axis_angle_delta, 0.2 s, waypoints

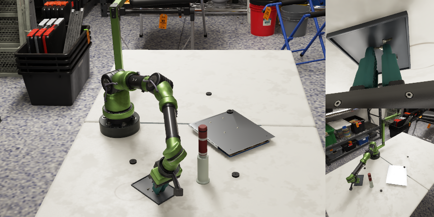R 218 -426 20, -31 36 -88, -75 -66 0, 13. Camera 422 -1718 1019, -12 87 -47, 99 11 -4

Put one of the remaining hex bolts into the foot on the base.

position: 0.0 0.0 -0.1; gripper: 1.0
